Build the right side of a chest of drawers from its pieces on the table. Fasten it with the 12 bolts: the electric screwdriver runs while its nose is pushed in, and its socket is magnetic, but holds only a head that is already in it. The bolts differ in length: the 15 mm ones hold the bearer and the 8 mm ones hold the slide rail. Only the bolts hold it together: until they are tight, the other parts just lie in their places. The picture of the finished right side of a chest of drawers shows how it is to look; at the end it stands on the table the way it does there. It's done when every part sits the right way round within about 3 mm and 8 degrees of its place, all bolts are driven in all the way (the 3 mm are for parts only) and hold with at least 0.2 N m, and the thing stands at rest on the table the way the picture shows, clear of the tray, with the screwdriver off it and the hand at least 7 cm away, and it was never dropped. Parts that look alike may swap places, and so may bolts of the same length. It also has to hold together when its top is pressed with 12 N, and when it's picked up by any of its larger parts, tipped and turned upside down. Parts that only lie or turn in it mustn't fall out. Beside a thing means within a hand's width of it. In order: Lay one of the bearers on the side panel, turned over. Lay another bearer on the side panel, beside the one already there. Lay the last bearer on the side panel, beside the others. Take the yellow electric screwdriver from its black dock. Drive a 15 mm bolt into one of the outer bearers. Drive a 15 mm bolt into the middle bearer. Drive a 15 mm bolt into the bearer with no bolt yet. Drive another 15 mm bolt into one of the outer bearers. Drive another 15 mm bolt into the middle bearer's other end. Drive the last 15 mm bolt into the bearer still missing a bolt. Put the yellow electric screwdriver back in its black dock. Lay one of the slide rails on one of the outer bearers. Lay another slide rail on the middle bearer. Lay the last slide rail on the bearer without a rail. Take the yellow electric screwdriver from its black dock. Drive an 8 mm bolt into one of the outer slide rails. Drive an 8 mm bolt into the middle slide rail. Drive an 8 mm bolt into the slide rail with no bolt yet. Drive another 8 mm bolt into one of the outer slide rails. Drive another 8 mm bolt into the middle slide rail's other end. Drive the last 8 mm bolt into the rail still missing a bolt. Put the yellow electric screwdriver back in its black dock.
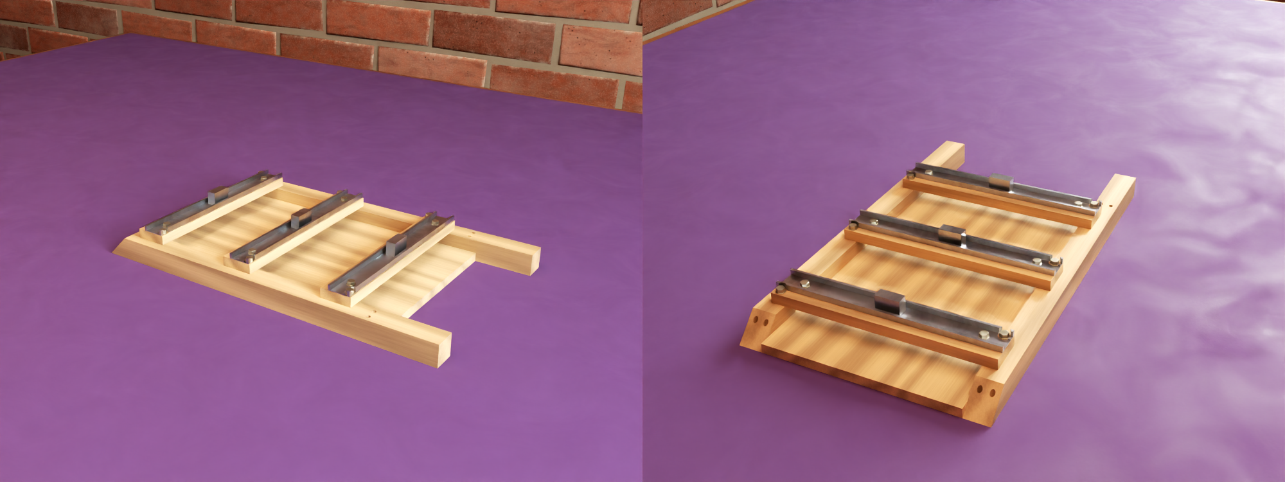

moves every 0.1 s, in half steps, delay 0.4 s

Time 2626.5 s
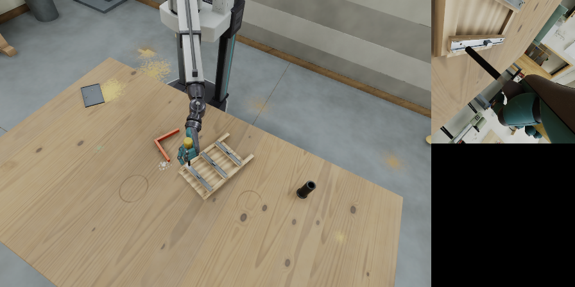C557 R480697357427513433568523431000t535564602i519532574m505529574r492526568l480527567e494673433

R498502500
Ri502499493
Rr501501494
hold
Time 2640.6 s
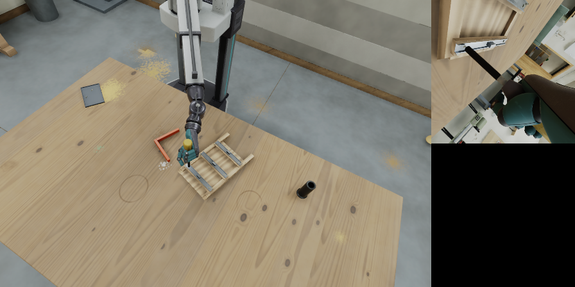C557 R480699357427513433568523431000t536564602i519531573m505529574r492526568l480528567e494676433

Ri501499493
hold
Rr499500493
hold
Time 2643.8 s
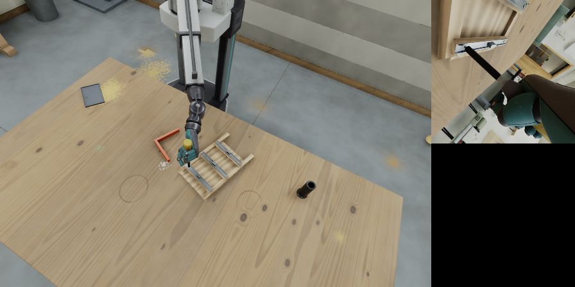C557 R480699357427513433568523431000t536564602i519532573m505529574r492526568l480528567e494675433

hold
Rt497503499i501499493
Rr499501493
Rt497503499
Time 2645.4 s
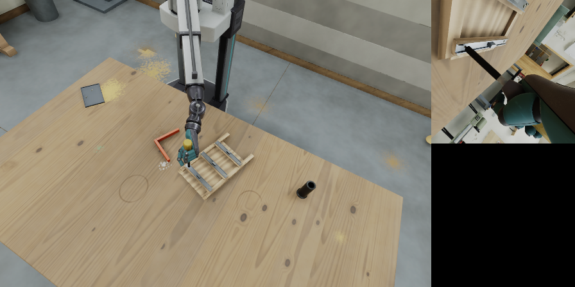C557 R480699357427513433568523431000t535565602i519531574m505529574r491526568l480528567e494675433

hold
Ri501499492
hold
hold
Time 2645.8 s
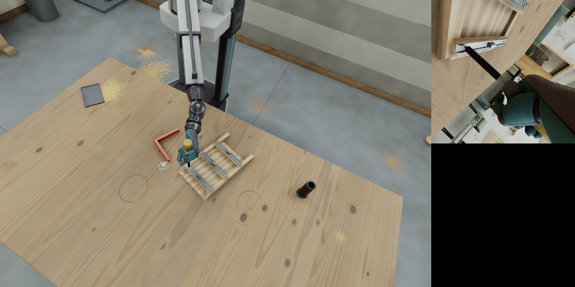C557 R480699357427513433568523431000t536564602i519531574m505529574r491526568l480528567e494675433

hold
Rr501501493
hold
hold
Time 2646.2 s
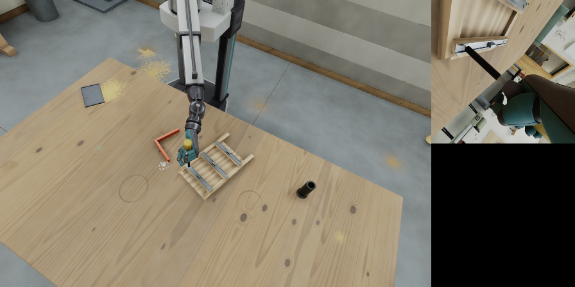C557 R480699357427513433568523431000t536564602i519531574m505529574r491526568l480528567e494675433

Ri500499492
Rr500500493
hold
hold
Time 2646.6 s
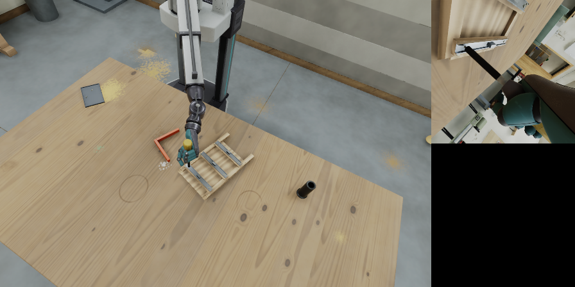C557 R480699357427513433568523431000t536564602i519531574m505529574r492526568l480528567e494675433

hold
hold
Rr499500493
hold
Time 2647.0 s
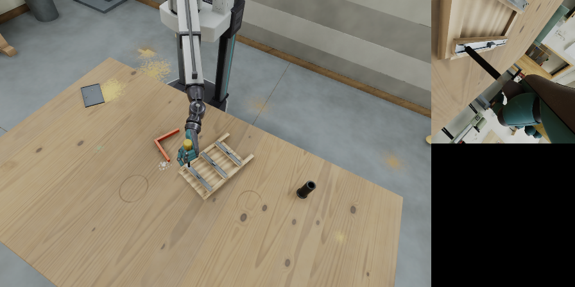C557 R480699357427513433568523431000t536564602i519531573m505529574r492526568l480528567e494675433

hold
hold
hold
hold
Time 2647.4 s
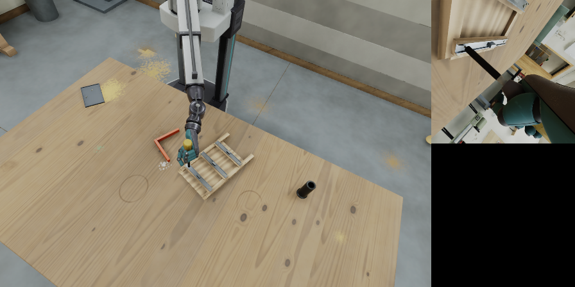C557 R480699357427513433568523431000t536564602i519531573m505529574r491526568l480528567e494675433

hold
hold
Rr500501493
hold
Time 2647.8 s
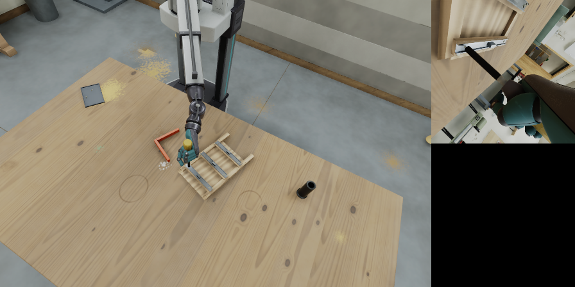C557 R480699357427513433568523431000t536564602i519531573m505529574r491526568l480528567e494675433

hold
Ri501499492
hold
hold
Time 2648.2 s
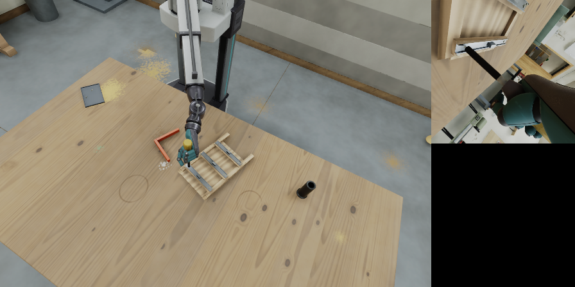C557 R480699357427513433568523431000t536564602i519531573m505529574r491526568l480528567e494675433

hold
hold
Ri501500492
hold
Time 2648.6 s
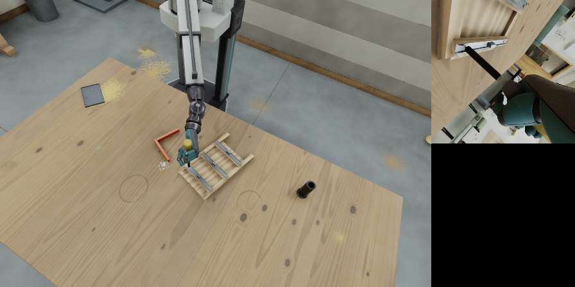C557 R480699357427513433568523431000t536564602i519531574m505529574r492526568l480528567e494675433

hold
hold
hold
Rr501500493
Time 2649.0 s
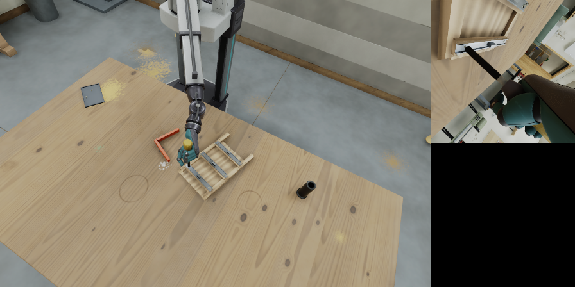C557 R480699357427513433568523431000t536564602i519532573m505529574r492526568l480528567e494675433

hold
hold
hold
Ri501499493
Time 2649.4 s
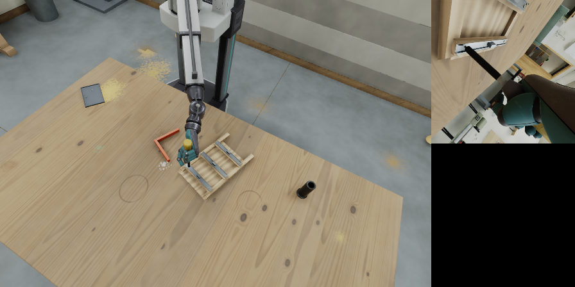C557 R480699357427513433568523431000t536564602i519532573m505529574r492526568l480528567e494675433

Rr500501493
hold
hold
Rr499500493
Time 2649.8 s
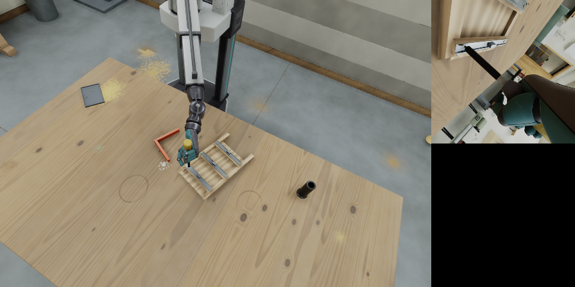C557 R480699357427513433568523431000t536564602i519532573m505529574r492526568l480528567e494675433

hold
hold
hold
hold
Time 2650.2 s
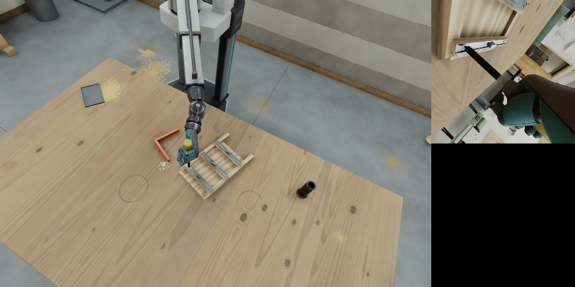C557 R480699357427513433568523431000t536564602i519532573m505529574r492526568l480528567e494675433

hold
hold
hold
hold
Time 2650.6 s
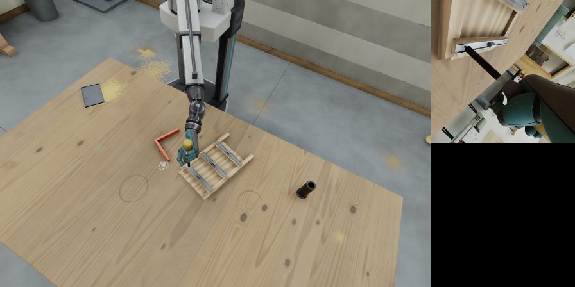C557 R480699357427513433568523431000t536564602i519532573m505529574r491526568l480528567e494675433

hold
Rr500501493
hold
Rl503501485
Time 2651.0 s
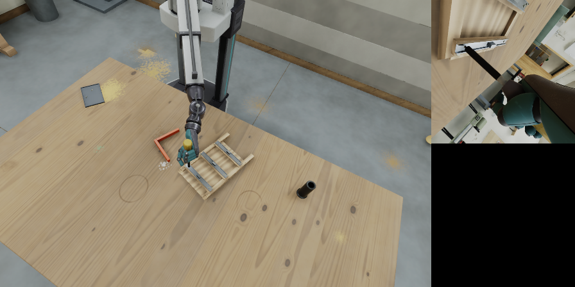C557 R480699357427513433568523431000t536564602i519532573m505529574r491526568l480528567e494675433

hold
hold
hold
hold
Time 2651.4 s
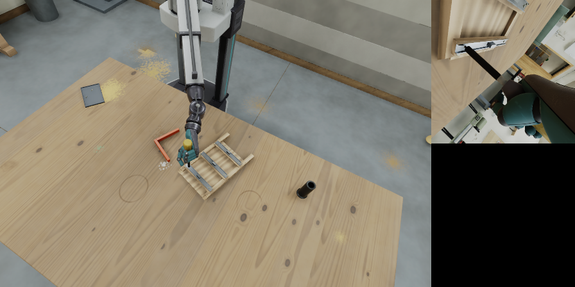C557 R480699357427513433568523431000t536564602i519532573m505529574r492526568l480528567e494675433

Rl502501485
hold
hold
hold
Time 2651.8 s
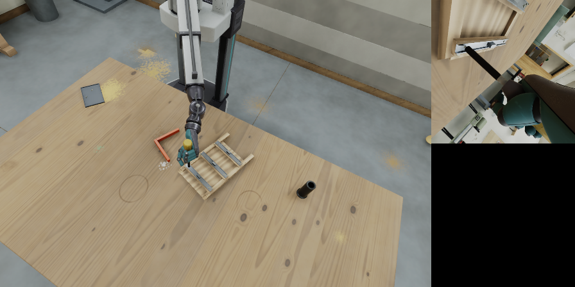C557 R480699357427513433568523431000t536564602i519532573m505529574r492526568l480528567e494675433

hold
hold
hold
hold
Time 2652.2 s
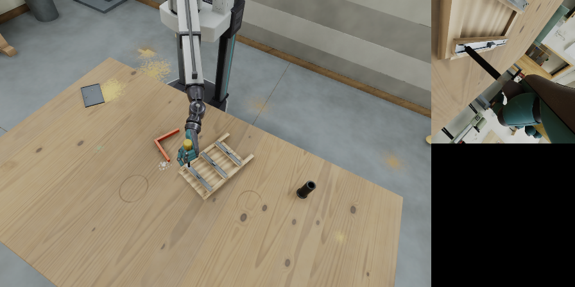C557 R480699357427513433568523431000t536564602i519532573m505529574r492526568l480528567e494675433

hold
hold
hold
hold
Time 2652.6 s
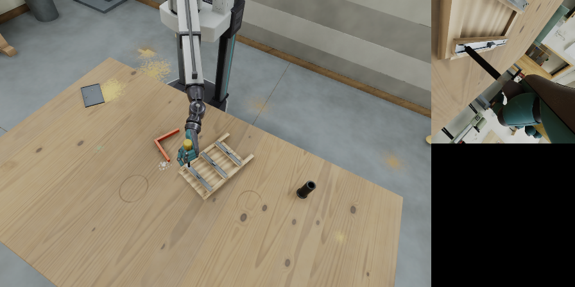C557 R480699357427513433568523431000t536564602i519532573m505529574r492526568l480528567e494675433

hold
hold
hold
hold
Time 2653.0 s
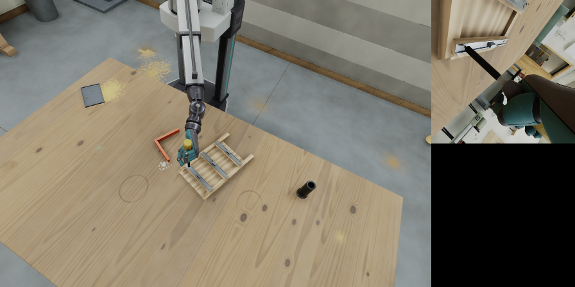C557 R480699357427513433568523431000t536564602i519532573m505529574r492526568l480528567e494675433

Rr501500493
hold
hold
Rr500500493
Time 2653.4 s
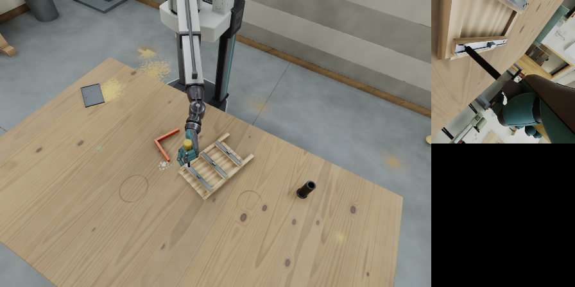C557 R480699357427513433568523431000t536564602i519532573m505529574r492526568l480528567e494675433

hold
hold
hold
hold
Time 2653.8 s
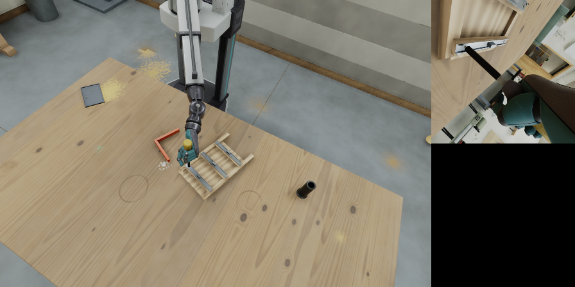C557 R480699357427513433568523431000t536564602i519532573m505529574r492526568l480528567e494675433

hold
hold
hold
Rr499500493
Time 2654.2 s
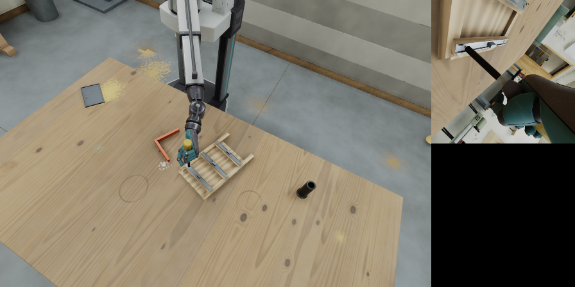C557 R480699357427513433568523431000t536564602i519532573m505529574r492526568l480528567e494675433

hold
hold
hold
Ri500498493
